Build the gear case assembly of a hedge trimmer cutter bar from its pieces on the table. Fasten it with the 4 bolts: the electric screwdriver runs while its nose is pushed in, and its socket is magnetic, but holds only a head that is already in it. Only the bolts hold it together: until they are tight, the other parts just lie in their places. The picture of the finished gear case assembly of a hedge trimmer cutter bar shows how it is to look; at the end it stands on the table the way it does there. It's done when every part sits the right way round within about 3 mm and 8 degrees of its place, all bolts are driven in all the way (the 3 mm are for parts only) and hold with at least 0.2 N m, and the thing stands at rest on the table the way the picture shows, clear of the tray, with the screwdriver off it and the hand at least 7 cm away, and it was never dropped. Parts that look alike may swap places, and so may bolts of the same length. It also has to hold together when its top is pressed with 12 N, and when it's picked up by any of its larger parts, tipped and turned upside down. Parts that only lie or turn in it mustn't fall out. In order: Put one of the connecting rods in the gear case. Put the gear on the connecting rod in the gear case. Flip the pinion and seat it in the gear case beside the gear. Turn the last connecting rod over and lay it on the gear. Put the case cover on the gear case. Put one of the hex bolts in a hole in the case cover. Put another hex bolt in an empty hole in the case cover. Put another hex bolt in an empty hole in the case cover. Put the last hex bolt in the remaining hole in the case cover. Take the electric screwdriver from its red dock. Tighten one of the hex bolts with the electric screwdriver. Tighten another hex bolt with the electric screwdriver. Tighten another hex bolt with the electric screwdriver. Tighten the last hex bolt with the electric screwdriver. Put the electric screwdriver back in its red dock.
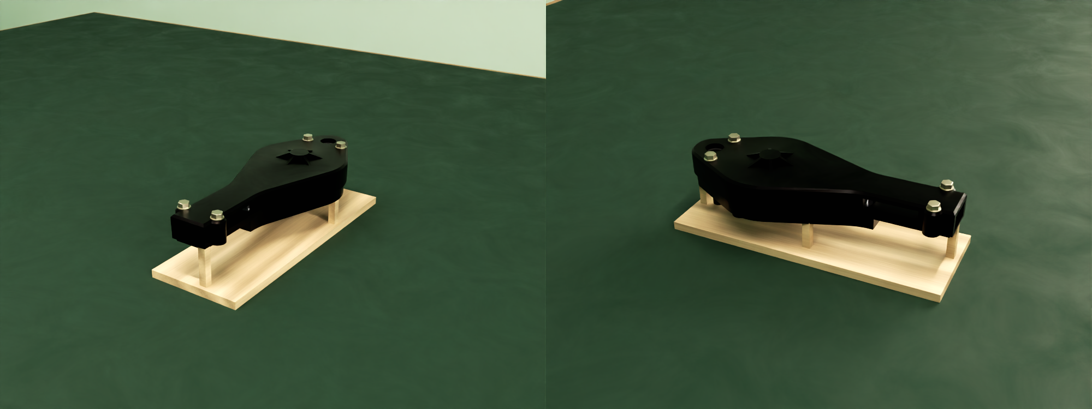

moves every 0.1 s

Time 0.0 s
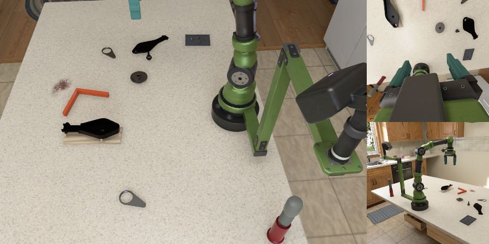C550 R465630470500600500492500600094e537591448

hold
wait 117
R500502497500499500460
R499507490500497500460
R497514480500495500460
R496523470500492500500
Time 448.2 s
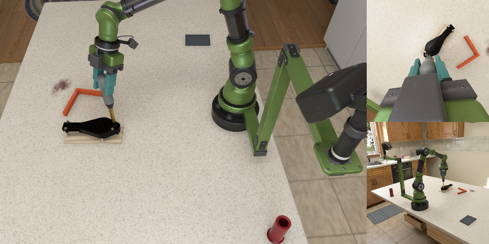C550 R440670423479594473421500561038e526593445

hold
hold
R501506500
hold
R501506500
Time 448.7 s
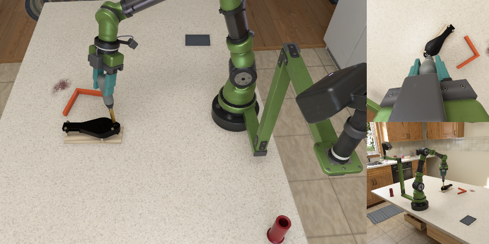C550 R440670423479594473421500561038e526594445

hold
R501507500
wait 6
R501493500
R501474500
R497473501
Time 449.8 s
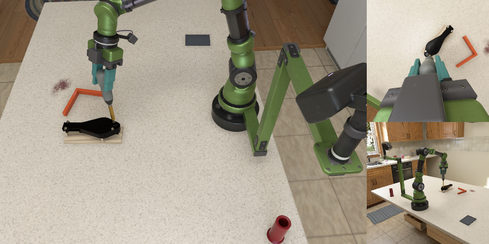C550 R440663423479594473421500561038e527593445

R493486504
R491499505
R491500504
R494499502
hold
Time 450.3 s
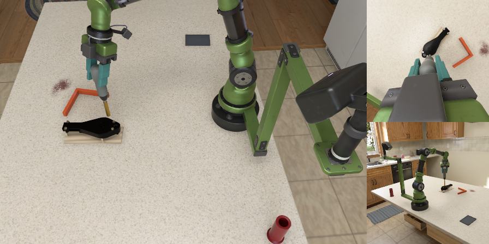C550 R436663424480594473421500561038e524594446

hold
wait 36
R500498500
R500494500
R501489499
R502484498500499501500
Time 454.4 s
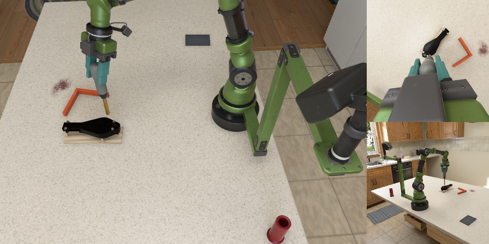C550 R437659424479594473421500561038e525594446

R507482495500496501500
R519485486499491500500
R530489477499486500500
R537492472499483500500
R540492470499481500500
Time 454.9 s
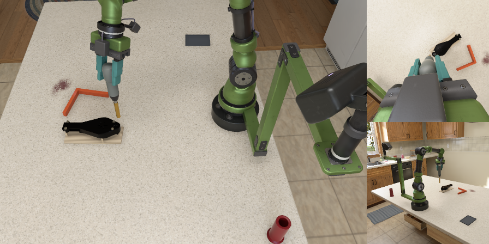C550 R450653414485594468409500542038e534592444

R541492468499481501500
R542493467499481500500
R541493468499481500500
R540493468499481500500
R540494467499481500500
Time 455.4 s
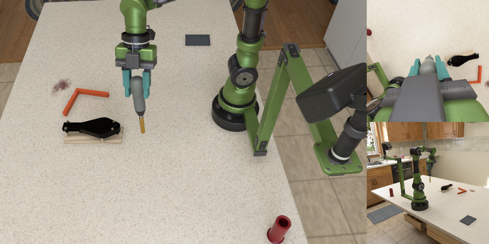C550 R473650396497593463400499507038e547590443

R540496467498481500500
R540497468498481499500
R540498468499481499500
R539498468499481500500
R539499468499481500500
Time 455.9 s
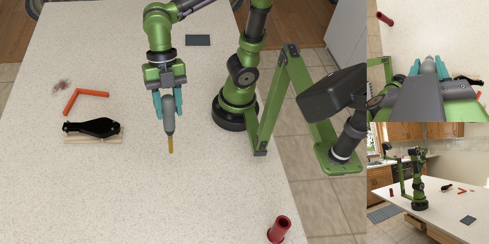C550 R492649380509592462403499475038e552591443

R540500470499481499500
R543500472499481499500
R546499473498481499500
R548499474498481499500
R546500475499481499500
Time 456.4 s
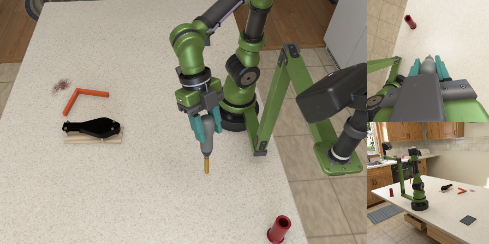C550 R519649363525591467421500439038e552591443

R544501475499481499500
R542502473499481499500
R541503471499481499500
R540505471499482499500
R540506471499482499500
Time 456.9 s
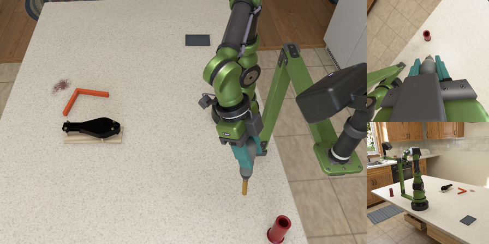C550 R539651349536590476444500417038e542591437

R539507471499481499500
R537508472499482498500
R534508474499484498500
R530507479499487499500
R522504485499491500500
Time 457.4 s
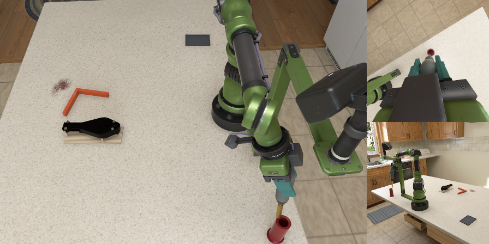C550 R560656334543589489475500403038e530597419

R514504490499494500500
R508510494500497501500
R505517497501500502500
R505521499501501504500
R506522500501500505500
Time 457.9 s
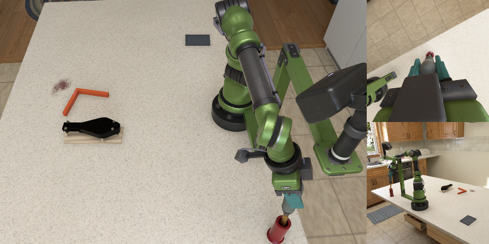C550 R564663332541591490478500402038e529600413

R507521500501500505500
R506518499501500504500
R505516498501500504500
R503515498501500504500
R503513499
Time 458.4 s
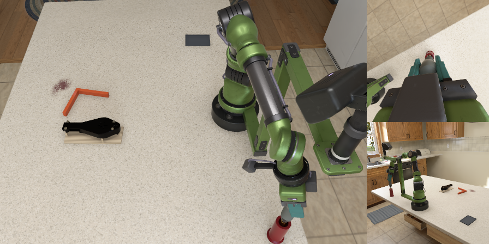C550 R568674331532594493478500402038e530601409

R503511500500500501500
R501509500500500501500
R500507501
hold
R500500500
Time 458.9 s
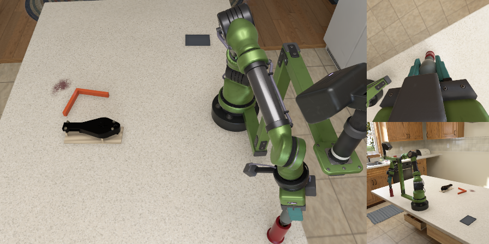C550 R568678331532595493478500402038e530602408

hold
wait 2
R499501500
R499503501
R500504501
R500503500
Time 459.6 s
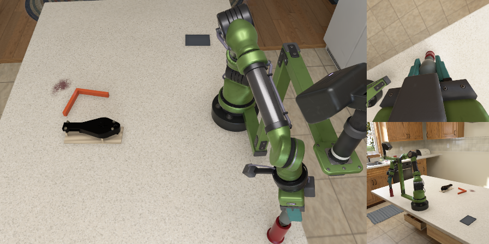C550 R568680331532595493478500402038e530602408

R500503500
R500504500
R500505500
R500505500
R500499500500500500500
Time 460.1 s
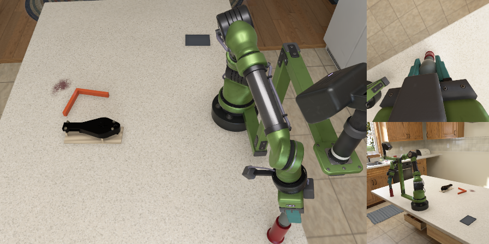C550 R568681331531595492478499402038e530603407

hold
hold
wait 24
R501500500500500500520
hold
hold
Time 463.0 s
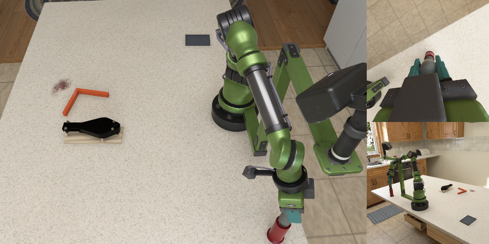C550 R568681331531595492478499402044e530603407

hold
hold
hold
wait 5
R499499500
R496492500
